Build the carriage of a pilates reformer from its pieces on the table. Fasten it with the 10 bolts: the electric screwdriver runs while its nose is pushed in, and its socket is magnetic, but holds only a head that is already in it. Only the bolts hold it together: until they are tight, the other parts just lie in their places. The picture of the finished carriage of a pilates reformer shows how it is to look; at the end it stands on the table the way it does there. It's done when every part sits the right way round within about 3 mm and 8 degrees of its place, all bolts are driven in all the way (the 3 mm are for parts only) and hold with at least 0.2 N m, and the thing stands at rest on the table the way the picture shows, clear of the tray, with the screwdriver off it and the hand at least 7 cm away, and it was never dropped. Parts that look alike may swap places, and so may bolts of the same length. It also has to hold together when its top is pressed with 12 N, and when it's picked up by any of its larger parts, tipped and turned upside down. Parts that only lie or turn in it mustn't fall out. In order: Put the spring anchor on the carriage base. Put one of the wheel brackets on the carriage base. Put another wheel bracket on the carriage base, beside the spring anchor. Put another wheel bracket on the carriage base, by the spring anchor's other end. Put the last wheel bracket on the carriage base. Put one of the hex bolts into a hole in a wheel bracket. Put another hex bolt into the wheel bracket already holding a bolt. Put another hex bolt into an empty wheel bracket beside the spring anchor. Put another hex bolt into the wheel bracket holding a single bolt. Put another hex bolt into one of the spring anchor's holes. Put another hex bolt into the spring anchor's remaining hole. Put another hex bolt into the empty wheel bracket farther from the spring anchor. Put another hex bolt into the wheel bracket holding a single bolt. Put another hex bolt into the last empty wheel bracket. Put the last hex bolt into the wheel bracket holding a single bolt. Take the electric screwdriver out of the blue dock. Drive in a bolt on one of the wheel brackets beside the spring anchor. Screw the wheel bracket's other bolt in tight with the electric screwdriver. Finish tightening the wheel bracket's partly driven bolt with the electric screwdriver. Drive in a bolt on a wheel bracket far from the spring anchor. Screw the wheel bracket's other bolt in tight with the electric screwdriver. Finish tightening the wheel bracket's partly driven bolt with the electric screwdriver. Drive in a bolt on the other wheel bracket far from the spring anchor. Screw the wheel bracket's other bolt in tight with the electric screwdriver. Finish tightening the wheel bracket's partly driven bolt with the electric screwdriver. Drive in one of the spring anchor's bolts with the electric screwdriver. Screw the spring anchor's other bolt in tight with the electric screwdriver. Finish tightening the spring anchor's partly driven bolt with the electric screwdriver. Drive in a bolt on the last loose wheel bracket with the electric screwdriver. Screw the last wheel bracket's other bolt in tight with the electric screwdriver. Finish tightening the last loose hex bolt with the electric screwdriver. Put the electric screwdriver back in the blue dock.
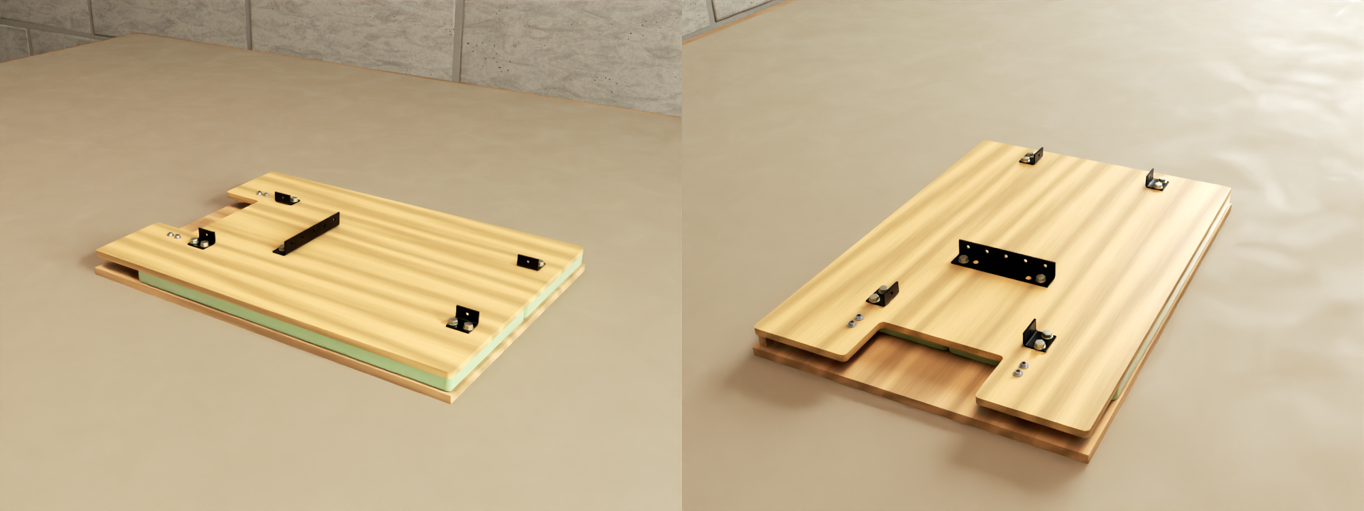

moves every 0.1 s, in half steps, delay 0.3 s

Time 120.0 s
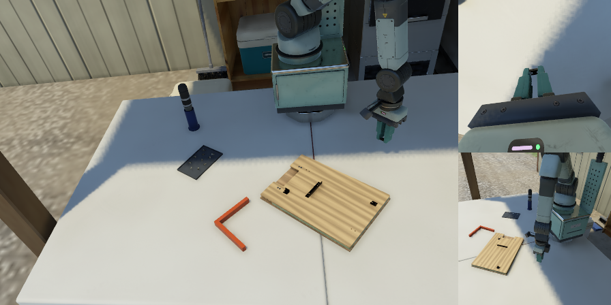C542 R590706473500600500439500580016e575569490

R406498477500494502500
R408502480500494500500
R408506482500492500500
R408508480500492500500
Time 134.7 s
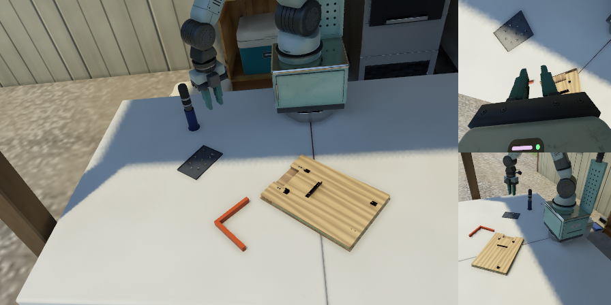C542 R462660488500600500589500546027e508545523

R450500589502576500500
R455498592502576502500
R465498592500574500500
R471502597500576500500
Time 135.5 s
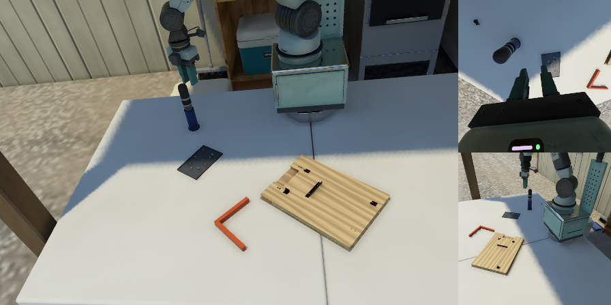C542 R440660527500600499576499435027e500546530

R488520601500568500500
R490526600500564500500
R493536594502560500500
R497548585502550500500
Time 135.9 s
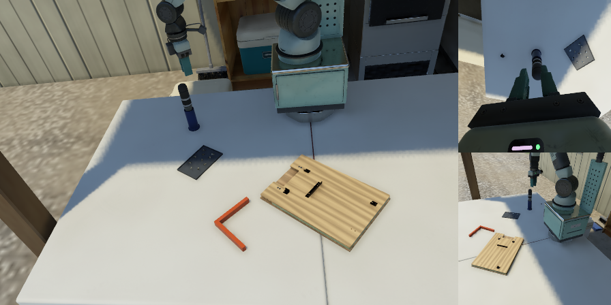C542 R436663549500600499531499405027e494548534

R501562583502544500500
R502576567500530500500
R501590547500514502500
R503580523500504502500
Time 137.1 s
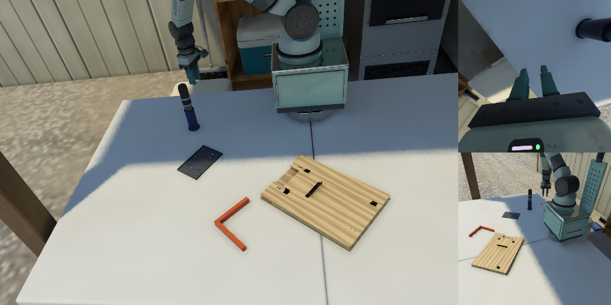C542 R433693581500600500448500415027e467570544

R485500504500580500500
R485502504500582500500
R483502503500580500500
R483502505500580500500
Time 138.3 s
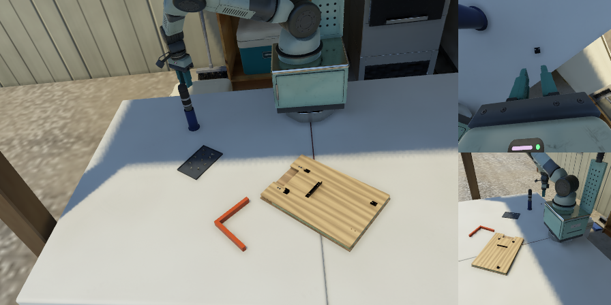C542 R423701584500600500428500569027e455593531

hold
hold
hold
R500500500
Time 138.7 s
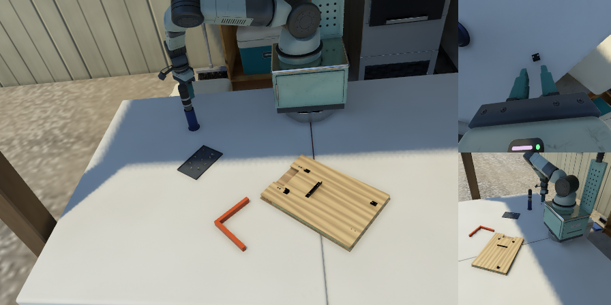C542 R423713584500600500434500575027e452599532

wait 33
R500500500500494500500
R500500500500480500500
R500498500500462500500
R500498500500440500500
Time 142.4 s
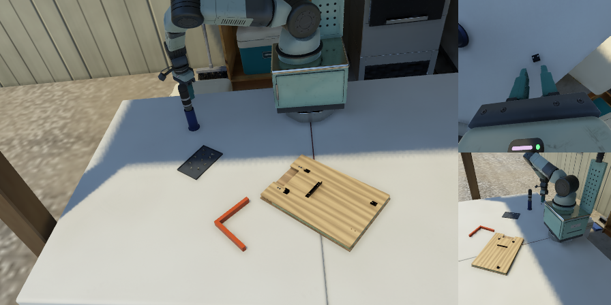C542 R422713584500600500433500574027e452599532

R500500502500424500500
R498500500500420500500
R498498500500418500500
R498500500500418500500
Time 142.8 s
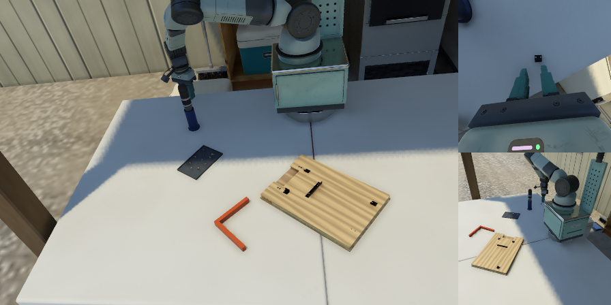C542 R422713584500600500408500539027e453596535

R498500502500418500500
R500498500500416500500e503486521
R500498500500418500500
R500500502500420500500
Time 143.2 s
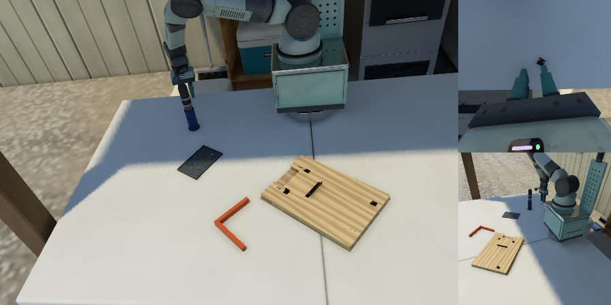C542 R422713584500600500403500477027e453593540

R500500502500420500500
R498500500500420502500
R498498500500420502500
R498498500502420502500
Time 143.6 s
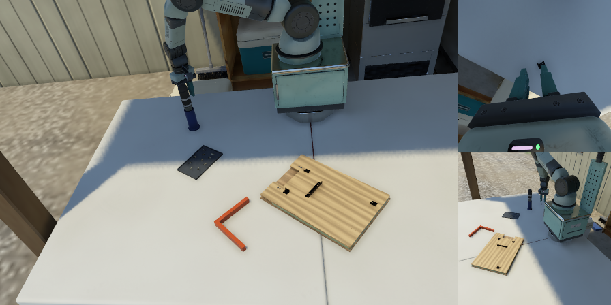C542 R422713584499600500435500424027e454589546

R496500499502418502500
R498500502499420504500
R496500501499420506500
R496500499499422508500
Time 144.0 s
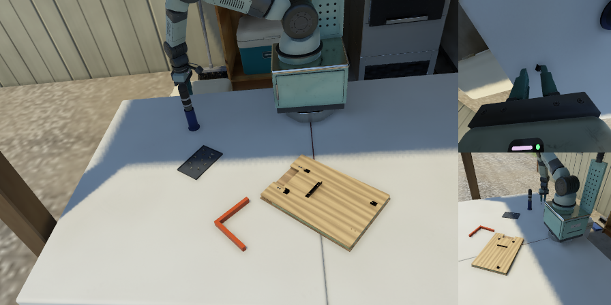C542 R421712584498600500483500401027e456586552

R494500497494422511500
R494498497489426517500
R492498497487436518500
R494498497487456516500e524504577
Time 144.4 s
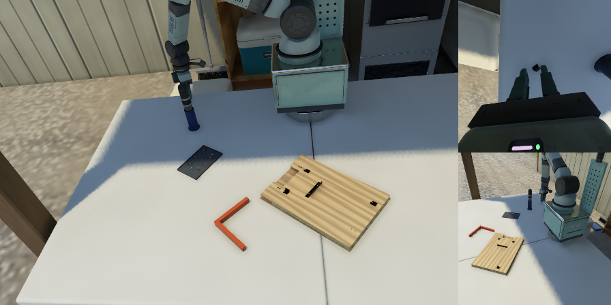C542 R420712584492600495549500413027e459583567

R497500495488478510500
R498500498493492505500
hold
R500500500500500500500
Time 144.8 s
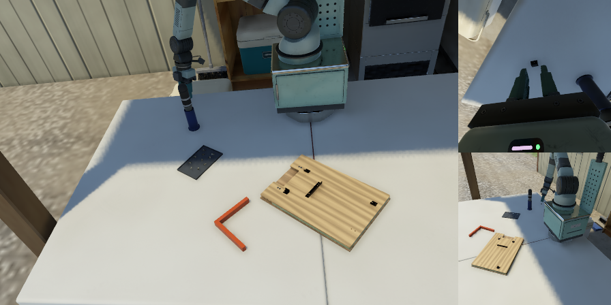C542 R419712584485598484575500434027e464582581

hold
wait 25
R500504500
R500514500
R500522500
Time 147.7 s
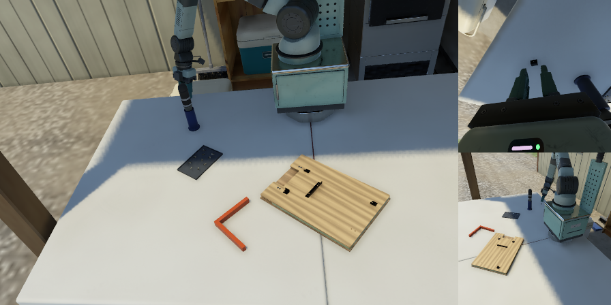C542 R419712583484597482577500436027e465583584

R500528502
R502530502
R502528500
R502520498
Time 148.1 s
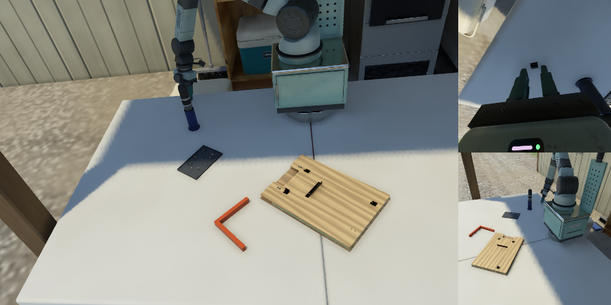C542 R419717584484597482577500436027e464586585

R500510500
R500504500
R500502500
R500502500500500500497
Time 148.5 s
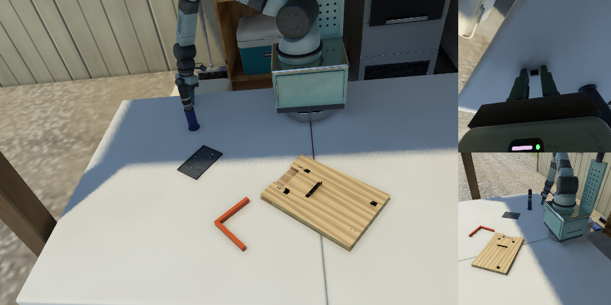C542 R419721584484597482577500436027e463590587

hold
hold
R500500500500500500497
hold
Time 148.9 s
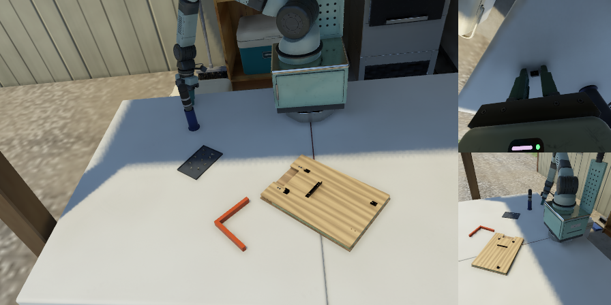C542 R419721584484597482577500436024e462590587

R500500500500500500497
hold
R500500500500500500497
hold
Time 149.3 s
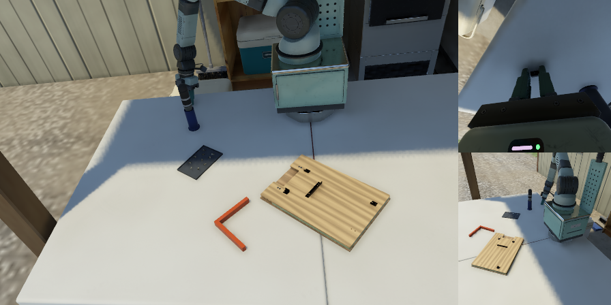C542 R419721584484597482577500436018e462590587

R500500500500500500497
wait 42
R500494500
R500482500
R500468500
R498456500
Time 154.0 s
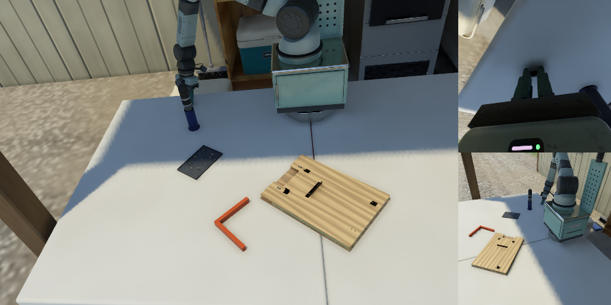C542 R419721584484597482577500436016e462590587

R498444500
R498422498
R499404494
R503398482
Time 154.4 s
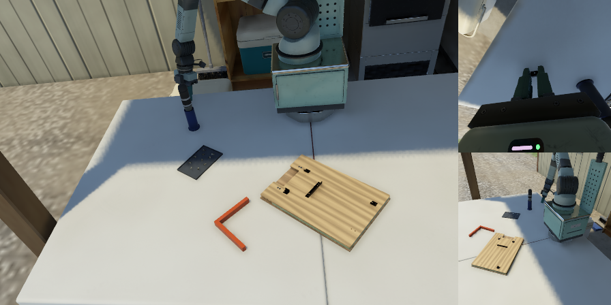C542 R419715584484597482577500436016e464585585

R503402470500502498500
R503406458503506496500
R504414446505510493500
R508428434507512491500
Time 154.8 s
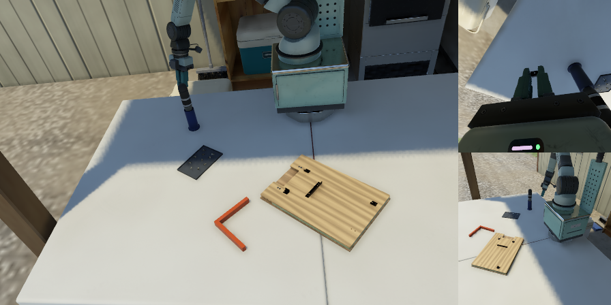C542 R419695582484597482577501436016e472570578

R511440427509514491500
R510448421510516489500
R513458417510518487500
R516464411510520487500
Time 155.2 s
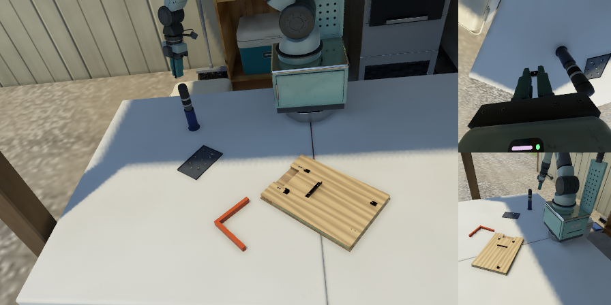C542 R421676570487598486572500431016e479557561

R522470412510522485500
R528474409511524483500
R534478410511524483500
R539482409511526483500
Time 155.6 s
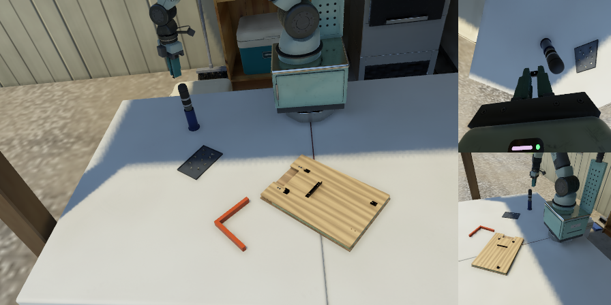C542 R424666552494600495562500421016e486552543

R542488409509526481500
R547490408509526479500
R548492410507526479500
R548496410505528479500
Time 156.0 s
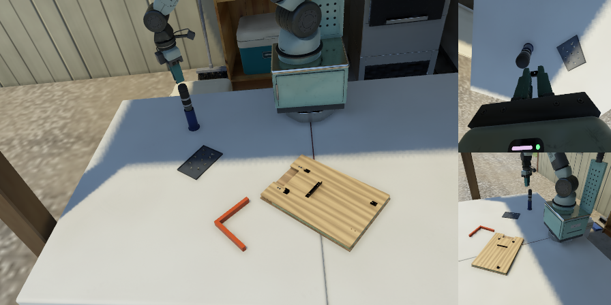C542 R432661529508600504544500410016e491552526

R552500411505528479500
R556502412506528477500e503520454
R558500414504528476500
R564500417502528476500
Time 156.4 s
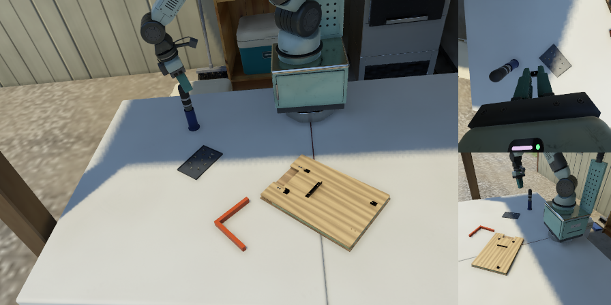C542 R441659512523597506527500404016e493554519

R568498417499530478500
R570498418497530477500
R570496418498528475500
R570496418498528475500
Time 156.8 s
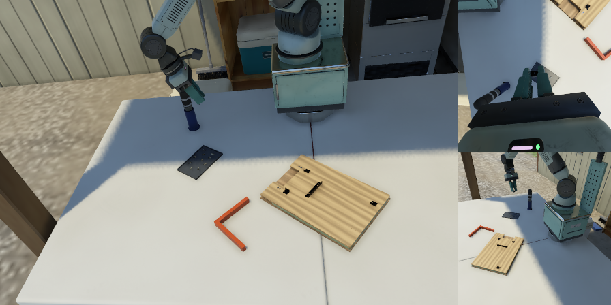C542 R456659490542591502503500400016e494558509

R569496420495528477500
R573496424493528479500
R574496427493528479500
R574498429491528478500
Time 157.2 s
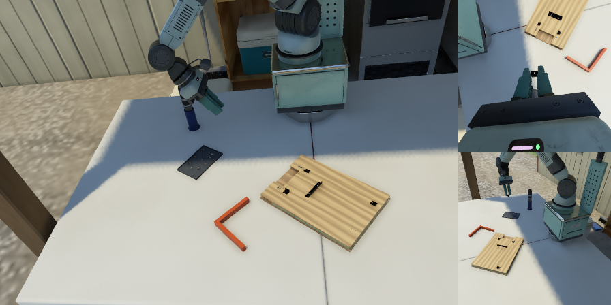C542 R470659474556583491484501401016e495559506

R575500433491528480500
R581506434491528480500
R583510436489526482500
R582514442487526482500
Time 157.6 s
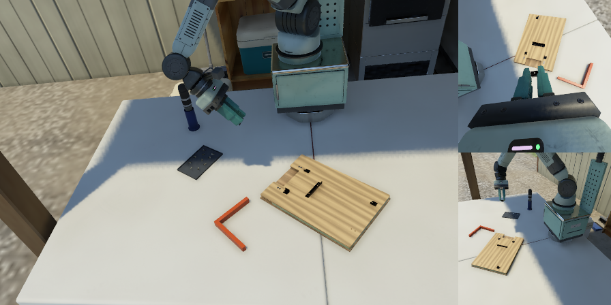C542 R486658458565572475464500407016e498559503

R583518446486526484500
R583528450488524486500
R584536452488522486500
R581542460490522488500
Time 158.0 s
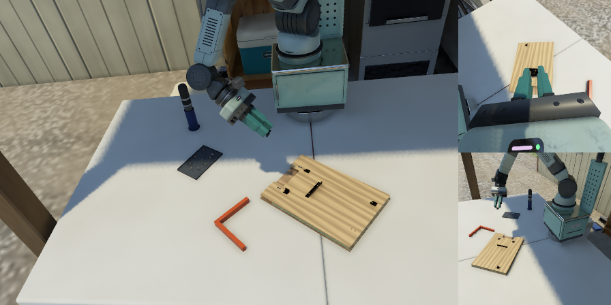C542 R504660443568559456446500416016e501559501

R578546466490520488500e505538454
R578550470489518490500
R573558473491516493500
R566570478493512495500
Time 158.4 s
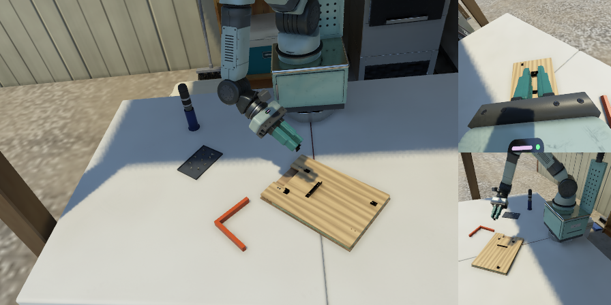C542 R523667433565548440432500427016e502564495

R553580486492508497500
R538590490496506499500
R525596496498504500500
R512600500
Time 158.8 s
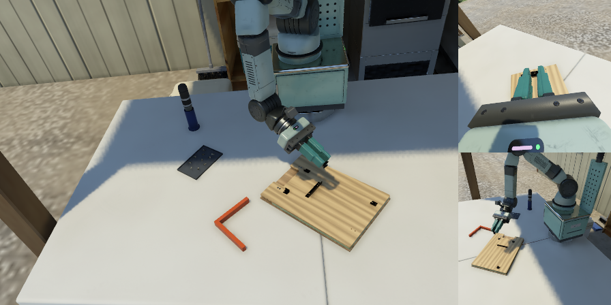C542 R539680427560540430424501435016e503576482

R504590501
R502566502
R502536500
R500514500
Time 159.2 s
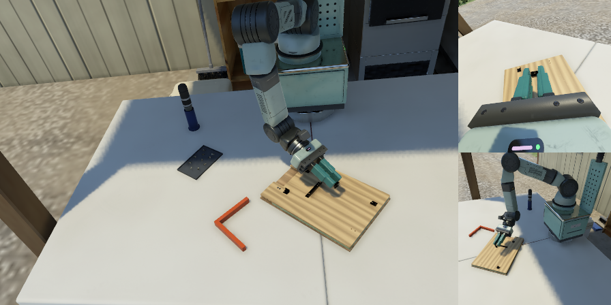C542 R545703425558537428422500437016e502602470

hold
hold
R500500500
hold
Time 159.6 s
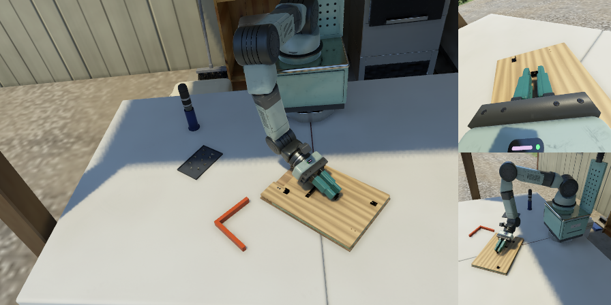C542 R545710425558537428422500437016e501607468

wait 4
R500504500
R498508498
R498510498
R498510500
R498508500
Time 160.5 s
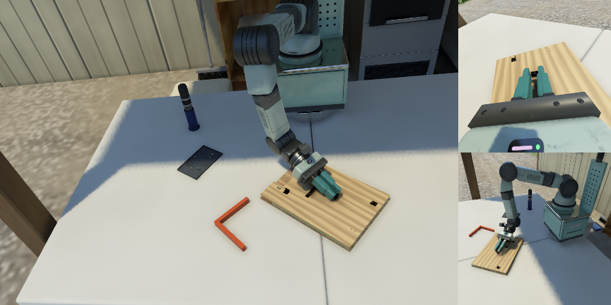C542 R545711425558537428422500437016e501608468

R498506500
R500504500
R500504500
hold
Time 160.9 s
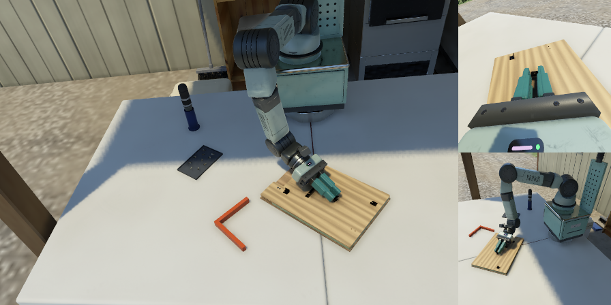C542 R545713425558537428422500437016e501610468

R500500500
hold
hold
hold
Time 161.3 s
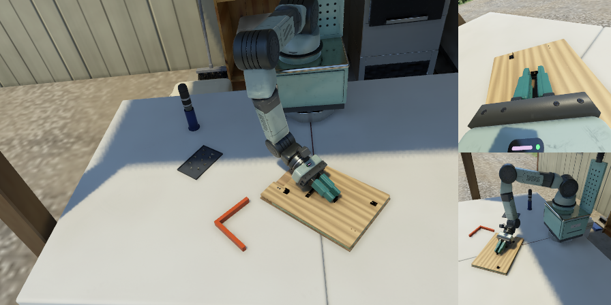C542 R544713425558537428422500437016e501610468

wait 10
R500500500500500500511
hold
hold
hold
hold
hold
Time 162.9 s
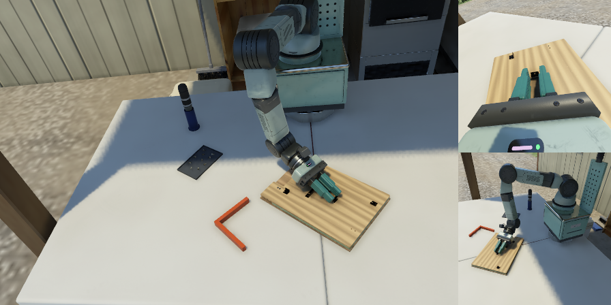C542 R545713425558537428422500437027e501610468

hold
R500494500
R500486500
R500476500
R502468500
R502470500502494500500
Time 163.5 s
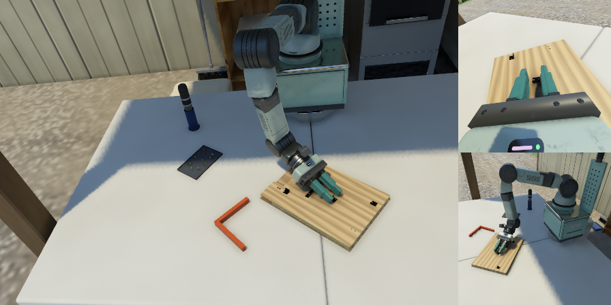C542 R545712425558537428422500437027e501610468

R502476500506484503500
R506484501507470507500
R509492505510458512500
R507498507512450516500
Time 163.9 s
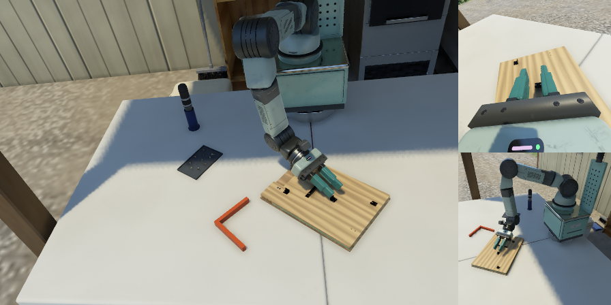C542 R545705425562540432426500433027e502601470

R505500509511448518500
R505502509509446518500
R502504510507446519500e553498484
R502504510505444521500
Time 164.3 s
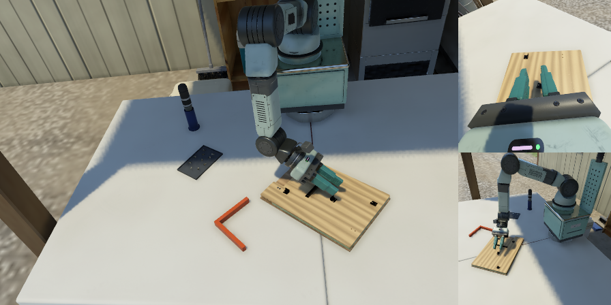C542 R546704426575550456450500413027e505596470

R503504509503444521500
R500504510501444520500
R498504510499444522500
R497504508497442522500
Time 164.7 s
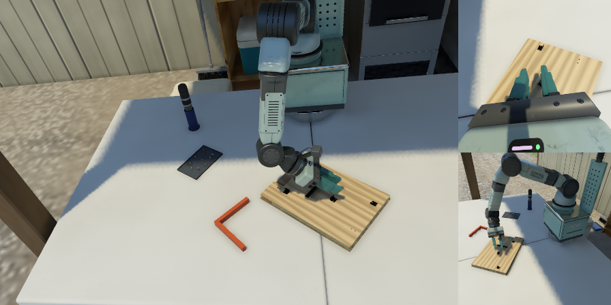C542 R547705429576564496495500400027e519595466

R497504506495442521500
R495504503491442521500
R494504501489442519500
R494504501487440518500
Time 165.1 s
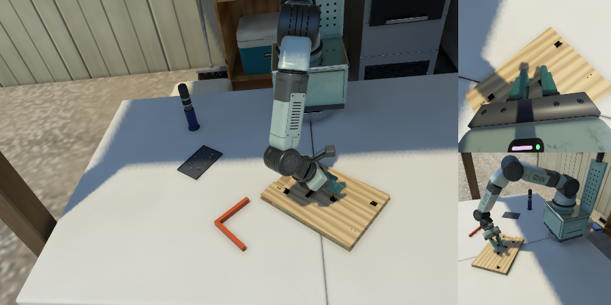C542 R546706430563575521532500405027e527597464

R494502499485440518500
R494502497481438515500e556490505
R494504497480440513500
R495502495480438511500
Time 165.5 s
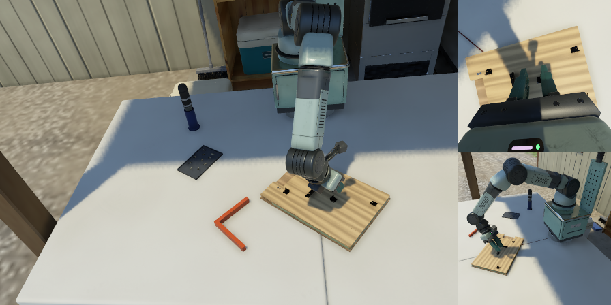C542 R545707430533586538575500434027e541598463

R495502493478438509500
R497502493477438505500
R497500491477438503500
R498502490476436500500
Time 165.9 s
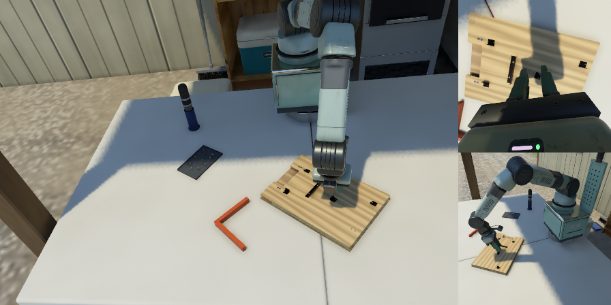C542 R544707429511593534595500470027e549595465

R500502490474436498500
R501500492477436494500
R503500492477434490500
R503500492481446491500
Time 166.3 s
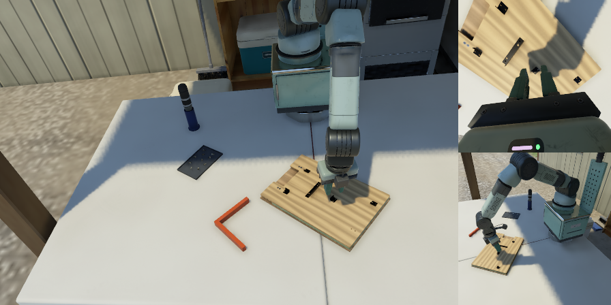C542 R543708428497598518598500518027e553588468

R505498495489466492500
R505500497495480495500
R500500498
hold
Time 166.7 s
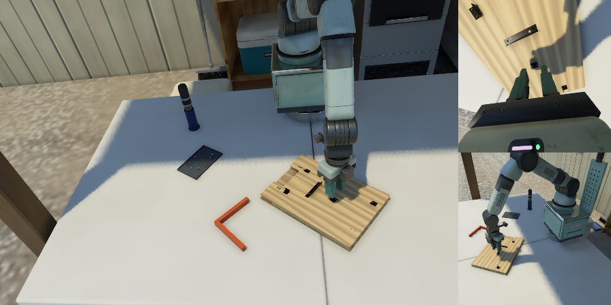C542 R544708426499600502581500558027e548582471

hold
hold
hold
hold
hold
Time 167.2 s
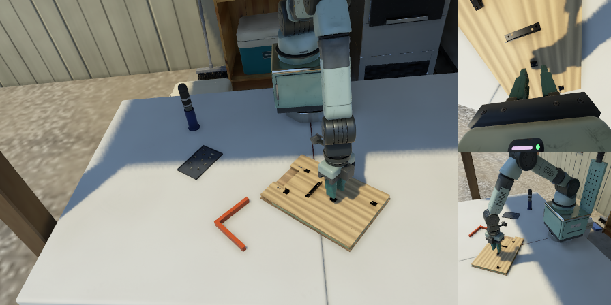C542 R544708426500600500578500563027e545581471

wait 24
R500500500498512500500
R500498500496528497500
R502498502493546495500
R504500503491560495500
R504500503490566496500
R502500502490566498500
